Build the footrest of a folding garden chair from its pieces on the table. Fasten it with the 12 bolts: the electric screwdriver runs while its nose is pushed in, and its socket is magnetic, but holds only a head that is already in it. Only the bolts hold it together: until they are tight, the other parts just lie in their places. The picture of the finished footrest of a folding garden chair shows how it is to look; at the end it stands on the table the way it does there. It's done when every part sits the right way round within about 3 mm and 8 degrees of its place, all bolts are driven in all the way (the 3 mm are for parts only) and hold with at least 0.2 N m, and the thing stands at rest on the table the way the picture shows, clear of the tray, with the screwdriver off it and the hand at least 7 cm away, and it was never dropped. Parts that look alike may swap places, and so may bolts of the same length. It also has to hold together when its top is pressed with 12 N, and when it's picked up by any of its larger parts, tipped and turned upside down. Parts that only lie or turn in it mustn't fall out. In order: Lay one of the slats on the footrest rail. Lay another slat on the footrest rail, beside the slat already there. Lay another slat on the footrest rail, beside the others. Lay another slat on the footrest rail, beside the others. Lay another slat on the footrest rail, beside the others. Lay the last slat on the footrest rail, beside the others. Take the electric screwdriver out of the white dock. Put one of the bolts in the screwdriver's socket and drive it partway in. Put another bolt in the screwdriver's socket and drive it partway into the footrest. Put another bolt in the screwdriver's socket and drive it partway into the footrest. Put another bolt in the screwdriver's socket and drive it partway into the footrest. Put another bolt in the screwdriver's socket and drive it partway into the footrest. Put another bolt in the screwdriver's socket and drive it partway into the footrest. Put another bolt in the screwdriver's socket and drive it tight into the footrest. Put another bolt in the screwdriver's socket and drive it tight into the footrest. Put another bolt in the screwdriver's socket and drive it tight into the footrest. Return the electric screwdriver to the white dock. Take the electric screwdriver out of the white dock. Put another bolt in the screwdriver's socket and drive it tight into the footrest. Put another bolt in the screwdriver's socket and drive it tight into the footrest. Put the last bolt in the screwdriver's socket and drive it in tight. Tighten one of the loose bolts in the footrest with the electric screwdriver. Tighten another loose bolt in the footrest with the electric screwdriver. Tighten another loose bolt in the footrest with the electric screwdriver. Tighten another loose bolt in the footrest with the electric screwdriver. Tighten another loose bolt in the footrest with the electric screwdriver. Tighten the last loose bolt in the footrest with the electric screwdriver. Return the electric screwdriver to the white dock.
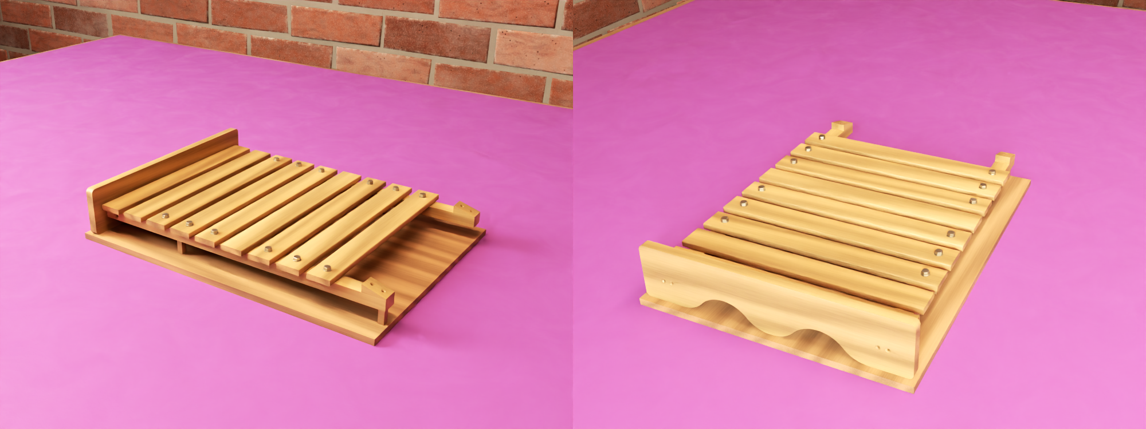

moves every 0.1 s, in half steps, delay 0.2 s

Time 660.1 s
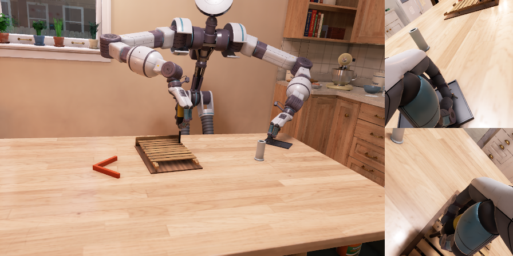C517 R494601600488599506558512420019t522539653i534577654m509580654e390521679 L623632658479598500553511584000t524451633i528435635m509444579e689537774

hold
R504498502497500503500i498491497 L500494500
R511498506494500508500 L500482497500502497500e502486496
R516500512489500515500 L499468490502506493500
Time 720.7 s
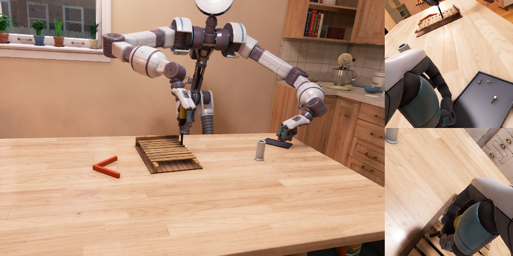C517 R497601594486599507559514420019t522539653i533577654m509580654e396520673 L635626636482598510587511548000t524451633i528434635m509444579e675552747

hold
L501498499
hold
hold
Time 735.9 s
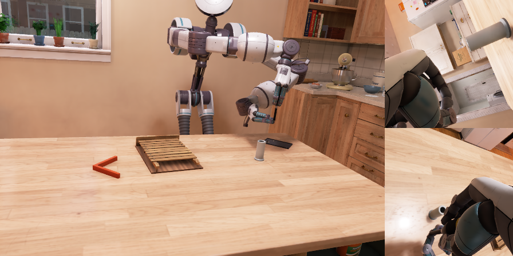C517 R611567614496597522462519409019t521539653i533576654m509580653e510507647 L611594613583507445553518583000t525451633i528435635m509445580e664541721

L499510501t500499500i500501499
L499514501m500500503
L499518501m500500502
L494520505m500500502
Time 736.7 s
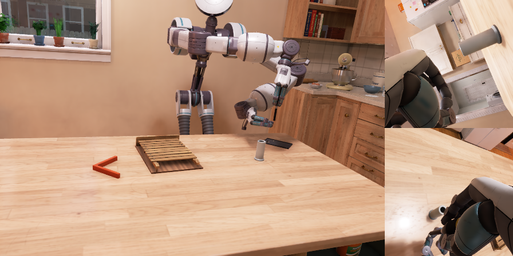C517 R611567614496597522462519409019t522539653i533576654m509580653e510507647 L608599614583507445553518583000t524451633i528435635m509446586e662544721

hold
hold
hold
hold
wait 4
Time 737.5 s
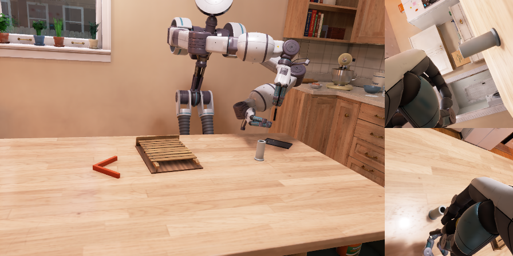C517 R611568614496597522462519409019t522539653i533576654m509580653e510507647 L608600615583507445553518583000t524451633i528435635m509446587e662545721

Li500501500
hold
Rt502523492
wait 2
Rt501523492
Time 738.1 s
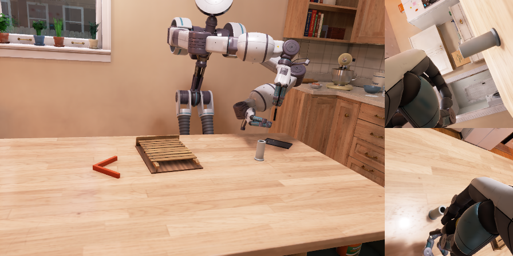C517 R611568614496597522462519409019t522539653i533576654m509580653e510507647 L608600615583507445553518583000t524451633i528435636m509446587e662545721

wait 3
R501496501500498500500
R503490500500490500500
R507484499500480500500
R510480496500470500500
R511478498500464500500
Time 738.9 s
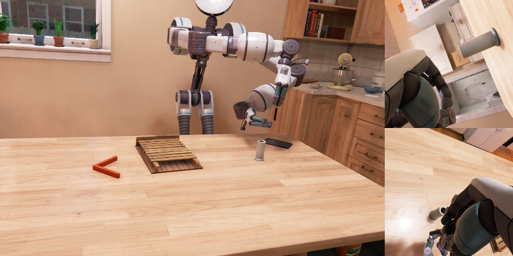C517 R612566614494597522469519407019t522539653i533576654m509580653e509506647 L608600615583507445553518583000t524451633i528435636m509446587e662545721

R513476497500462500500e485478495
R511476498499464499500
R509480498499470499500
R507484499501480499500
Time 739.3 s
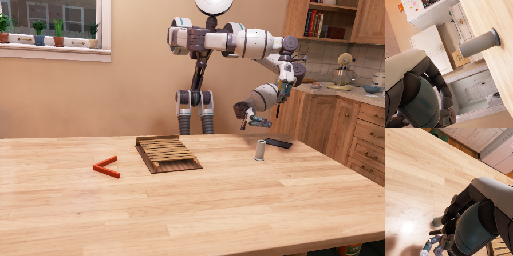C517 R614562613488597519493518402019t522539653i533576654m509580653e507503646 L608600615583507445553518583000t524451633i528435636m509446587e662545721

R504492499501490499500
hold
hold
hold
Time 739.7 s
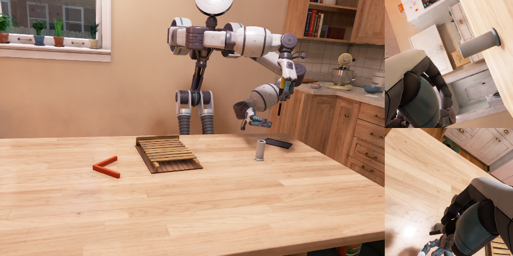C517 R615561613487597518503519402019t522539653i533576654m509580653e506502646 L608600615583507445553518583000t524451633i528435636m509446587e662545721

Ri499493498
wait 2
L500498500t500498499i500502498
L503492497t501497499i501503498m500500498
L506484495m500500497
L510478494m500500496
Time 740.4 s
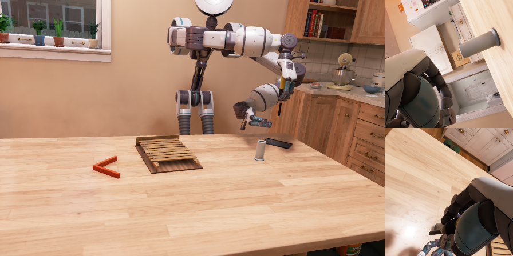C517 R615561613487597518502519402019t522539653i534576654m509580653e506502646 L608599615583507445553518583000t524451633i528435635m509446587e662545721

L510478494t500497499
L510480494m500499498
L509484495e507484499
L504490496
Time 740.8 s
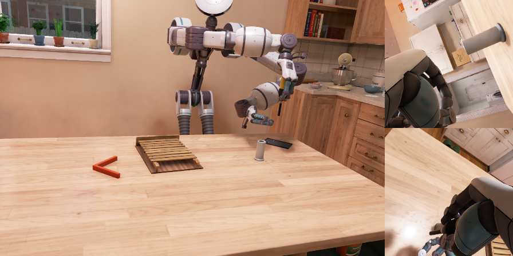C517 R615561613487597518502519402019t522539653i534576654m509580653e506502646 L610595613583507445553518583000t524451633i528435635m509446583e664543722

hold
L499500501
hold
hold
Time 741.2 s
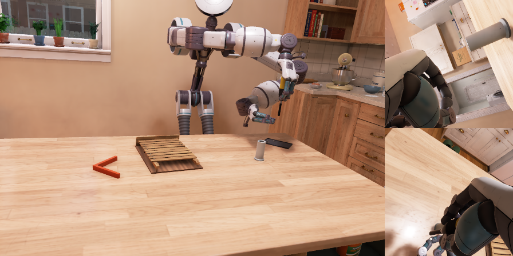C517 R615561612487597518502519402019t522539653i534576654m509580653e506502646 L610594613583507445553518583000t524451633i528435635m509445582e664541721

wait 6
Li500503499
hold
hold
Lt501497498
hold
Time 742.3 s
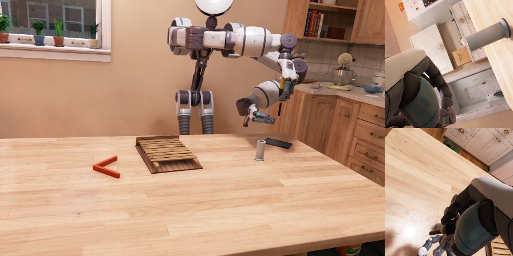C517 R615561613487597518502519402019t522539653i534576654m509580653e506502646 L610594613583507445553518583000t524451633i528435636m509445582e664541721

hold
hold
hold
R496502504499504501500
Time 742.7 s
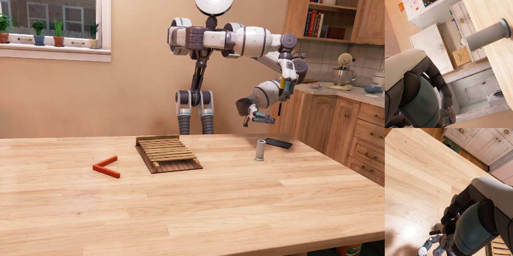C517 R615561613487597518502519402019t522539653i534576654m509580653e506502646 L610594613583507445553518583000t524451633i528435636m509445582e664541721

R490506506500512503500
R487510506500520503500
R488510505499526501500
R490512504499530501500e511504503
R493512504500530500500
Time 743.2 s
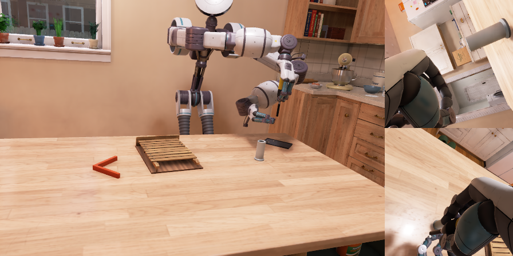C517 R613562614488597519493519402019t522539653i534576654m509580653e507504646 L610594613583507445553518583000t524451633i528435636m509445582e664541721

R496508501501528501500
R499506501501524501500
R499504499500518500500 L500498500
R497504500500512500500
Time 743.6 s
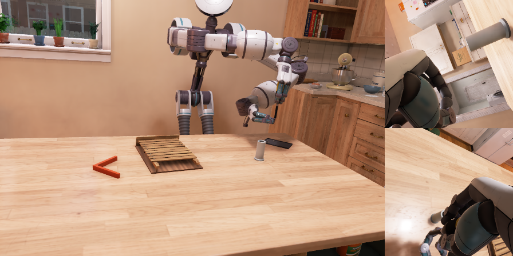C517 R612565614492597522473519406019t522539653i534576654m509580653e510505647 L610594613583507445553518583000t524451633i528435636m509445582e664541721

R497502497499508501500
R499500499499506501500
R499500499500506500500
R499502501
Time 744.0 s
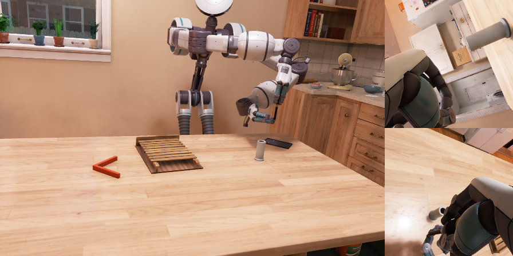C517 R611566614494597522465518408019t522539653i534576654m509580653e511506647 L610594613583507445553518583000t524451633i528435636m509445582e664541721

R499502499500502500500
R499502499
R499502499500502500500
R500504500t502523492
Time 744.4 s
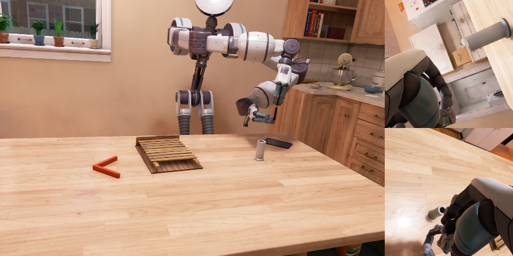C517 R611567614494597522463519409019t522539653i534576654m509580653e511507647 L610594613583507445553518583000t524451633i528435636m509445582e664541721

R500506500
R500506500
R499506501 Lt500496498m500500499
R499506501 Li501504498m500500498
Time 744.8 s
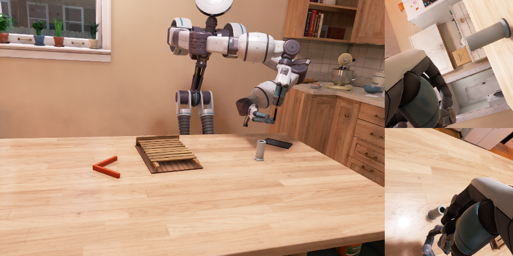C517 R611568613495597522462519409019t522539653i534576654m509580653e511508647 L611594613583507445553518583000t525451633i528435636m509445582e664541721

R499506501 Lm500500497
Rt501523492
hold
hold
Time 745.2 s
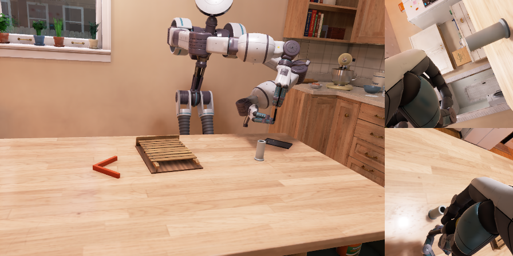C517 R611568613495597522462519409018t522539653i534576654m509580653e511508647 L610594613583507445553518583000t525451633i528435636m509445580e664541721

Lm500499499
hold
R499502501
R500500500
R500498500
R500496500
Re501492501
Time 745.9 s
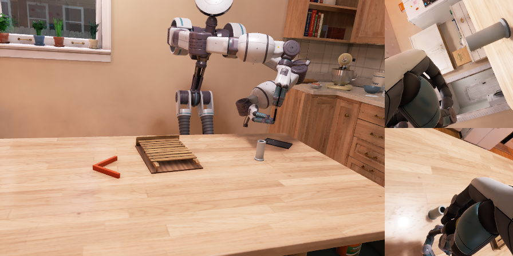C517 R611568613495597522462519409018t522539653i534576654m509580653e511508647 L611594613583507445553518583000t525451633i528435636m509444579e664541721

hold
hold
hold
hold
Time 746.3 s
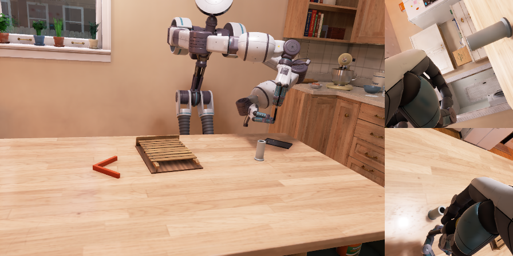C517 R611568613495597523462519409019t522539653i534576654m509580653e511507648 L610594613583507445553518583000t525451633i528435636m509444579e664541721

hold
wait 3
R500498500500498500500
R501498501499486501500
R500496503499472501500
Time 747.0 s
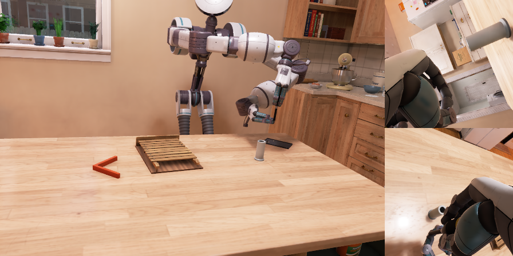C517 R611568613494597523462519409019t522539653i534576654m509580653e511507648 L611594613583507445553518583000t525451633i528435636m509444579e664541721

R500496503500462500500
R499496501501460499500m499486494
R500498503499460499500e469492490
R500498503499462499500
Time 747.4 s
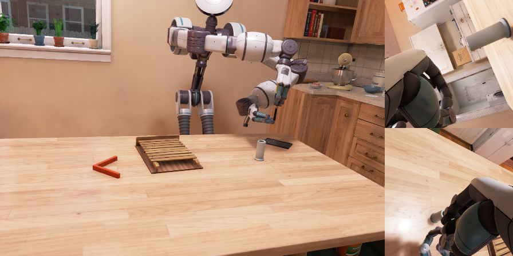C517 R611567614489597521484519403019t522539653i534577654m509580653e507506646 L610594613583507445553518583000t524451633i528435636m509444579e664541721

R500500503500474500500
R500502500
R500506500
R500510500
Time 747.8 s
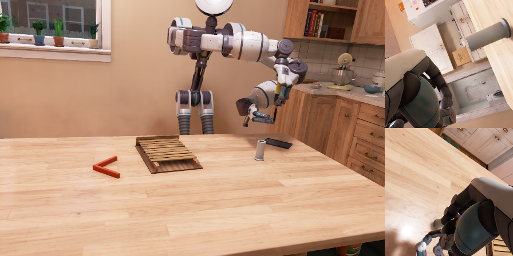C517 R611568614485597518502518402018t522539653i534576654m509580653e503505645 L610594613583507445553518583000t524451633i528435636m509444579e664541721

R499510501 Lt499497498i500503498m500501501
R499510501 Lm500501502
hold
Lt499496498m500500502
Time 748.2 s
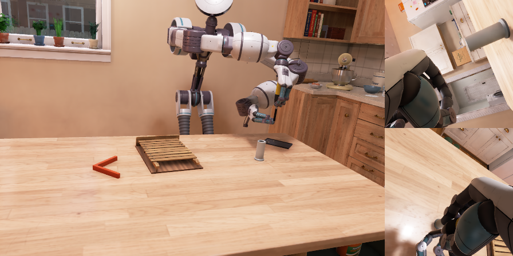C517 R611569614486597518502518402018t522539653i534576654m509580653e503506645 L611594613583507445553518583000t525451633i528435636m509445579e664541721

Lm500499500
Lm500500501
hold
Lm500501500
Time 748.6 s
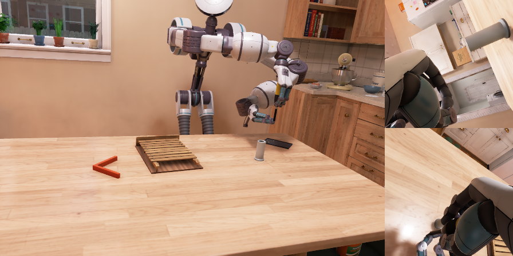C517 R611569614486597518502518402018t522539653i534576654m509580653e503506645 L611594613583507445553518583000t526451633i528435635m509444581e664541721

R500502500
R500500500 Lm500500501
R500498500 Lt499497498m500500501
R499498501
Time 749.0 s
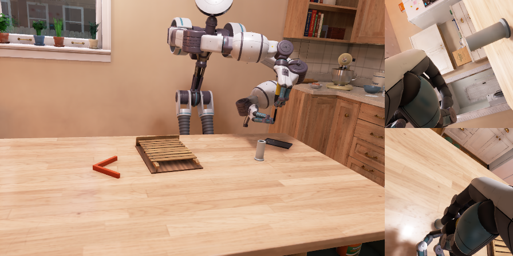C517 R611569614486597518502518402018t522539653i534576654m509580653e503506645 L611594613583507445553518583000t525451633i528436635m509445581e664541721

L499498501
hold
R500500500
hold
hold
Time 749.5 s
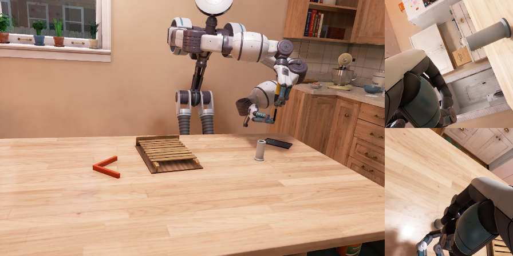C517 R611568614485597518502519402018t522539653i534576654m509580653e503506645 L611594613583507445553518583000t525451633i528436635m509445582e664541721

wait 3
Lt499497499
hold
L500500500t499498499i500502499m500500501
L500504500m500500502
L500508500i500501499m500500503
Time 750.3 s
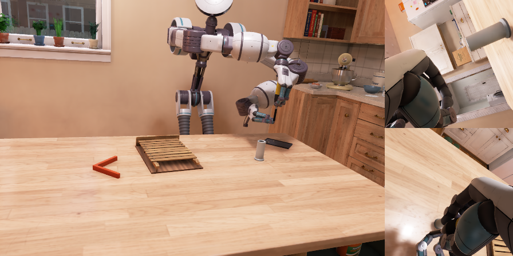C517 R611568614485597518502519402018t522539653i534576654m509580653e503506645 L611594613583507445553518583000t525451633i528435635m509445582e664541721

L500514500
L499518501m500500502
L497520503m500500502
L488518508t501499499
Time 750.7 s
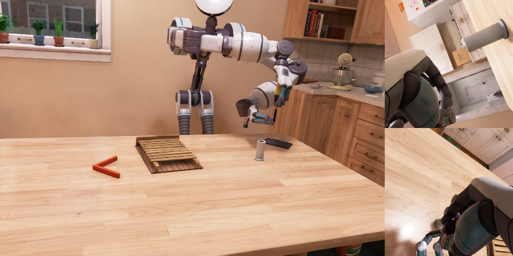C517 R611569614485597518502518402019t522539653i534577654m509580653e503506645 L610596613583507445553518583000t524450633i528435635m509445585e664542721

L482514513t500499500
L484510512m500500501
hold
L499500501
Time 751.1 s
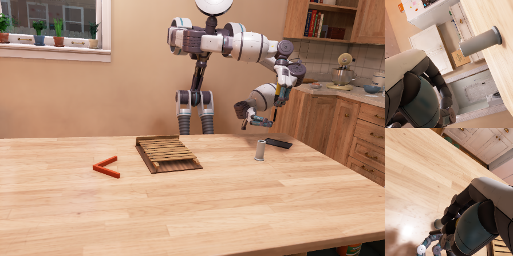C517 R611569614486597518502518402019t522539653i534577654m509580653e503506645 L608599615583507445553518583000t524450633i528435635m509445586e662545721

Li500501500
Lm500500501
hold
hold
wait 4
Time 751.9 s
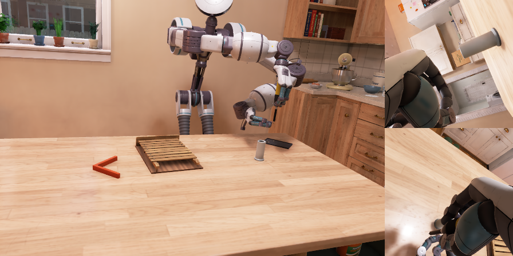C517 R611569614486597518502518402019t522539653i534577654m509580653e503506645 L608599615583507445553518583000t524450633i528436635m509445588e662545721

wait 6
Rt500523492
hold
hold
hold
hold
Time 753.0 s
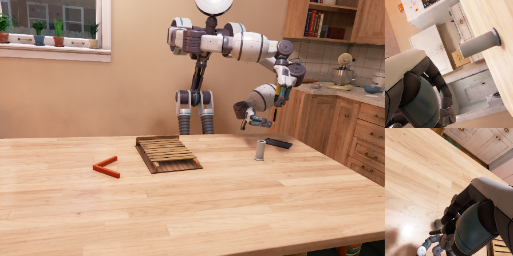C517 R611569614486597518502518402019t522539653i534577654m509580653e503506645 L608599615583507445553518583000t524450633i528436635m509445588e662545721

hold
hold
hold
hold
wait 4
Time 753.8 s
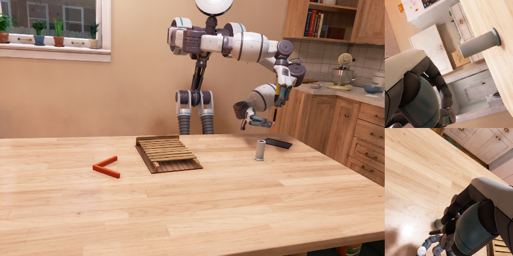C517 R611569614486597518502518402019t522539653i534577654m509580653e503506645 L608599615583507445553518583000t524450633i528436635m509445588e662545721

hold
hold
hold
hold
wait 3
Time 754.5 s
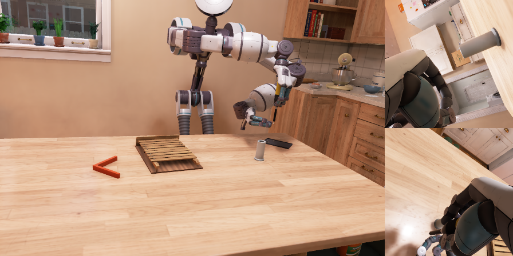C517 R611569614486597518502518402019t522539653i534577654m509580653e503506645 L608599615583507445553518583000t524450633i528436635m509445588e662545721

hold
hold
Rm499487495
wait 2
R500496500
R497486497
R492470491 L501500501
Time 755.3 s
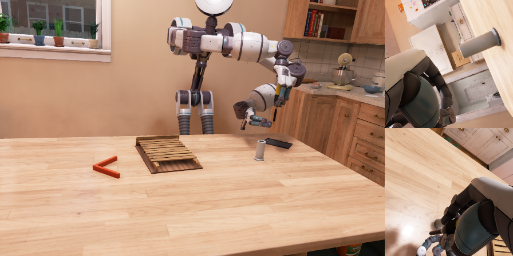C517 R611569614486597518502518402018t522539653i534577654m509580654e503506645 L608599615583507445553518583000t524450633i528436635m509445588e662545721

R476446479503498497500e472470493 L508502506503498503500
R458430468507494496500 L516506512505496506500e511490509
R432430459510490494500 L522504515513492512500
R413446459512486492500 L523502517520488520500
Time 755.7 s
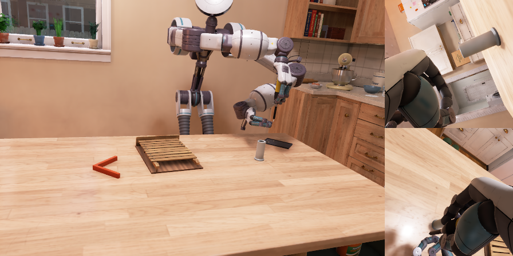C517 R608562611486597519503519402018t522539653i534577654m509580654e498501644 L609600616584509446552518584000t524450633i528436635m509445588e663545722

R399468461513486491500e389498486 L522502518524484527500
R396478464512488492500 L522500518525484528500
R394488468509490492500 L524498521524484530500
R393498472506490495500e387510502 L525500526524486530500
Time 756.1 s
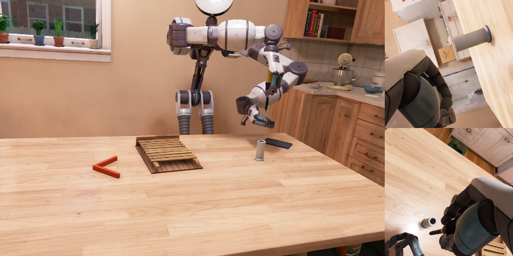C517 R591552604489596525513527405018t522539653i534577654m509580654e477500642 L614601619585527456543512590000t524450633i528436635m509445588e667542726

R390508472503490495500 L528500529522486531500e528478526
R390512472502492496500 L527500527521486532500
R390520475502492496500 L530500527519486534500
R391522479500492497500e397514522 L532504530519488534500
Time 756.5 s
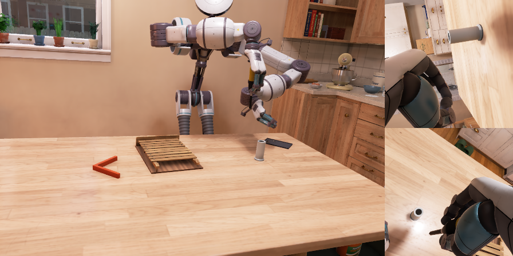C517 R569553599492596527521528407018t522539653i534577654m509580654e454503643 L619603625581551470532505595000t524450633i528436635m509445588e672538731

R392528481499494499500 L536502532516488534500
R394528480497494500500 L538502536515488535500
R396536480497494500500e413516532 L539506538513488536500e534476556
R398540481497494500500 L540506536513490536500
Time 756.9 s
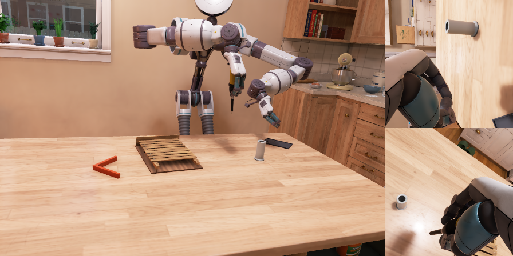C517 R547558595492596526526527408018t522539653i534577654m509580654e434507649 L625604632569571484523499597000t524450633i528436635m509445588e679534740

R400546484496494501500 L539504535512490538500
R402550486493494504500e426516537 L538508536509488537500
R406554487491494505500 L538510536506488540500
R410556489490492506500 L538510536505490539500
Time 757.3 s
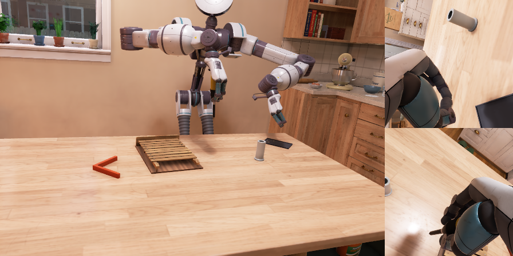C517 R526567591491597523531525408018t522539653i534577654m509580654e418510657 L631606639549587496517495598000t524450633i528436635m509445588e685530752

R418564492491492508500 L538508536502490538500
R425572491490492509500e454516530 L535510536501490540500
R440580492491494508500 L533510535498490540500
R454580493494496505500 L529512530496490538500e514482567
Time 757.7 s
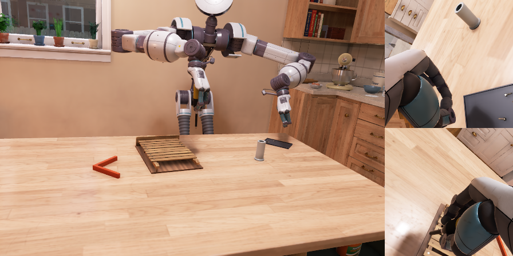C517 R508579589485598516534520408018t522540653i534577654m509580654e406514664 L638608647525597502511496599000t524450633i528436635m509445588e690527767

R472562496497498503500 L524514524494492529500
R486542496499500501500 L519516518496496520500
R494522500 L508516512
R499506499
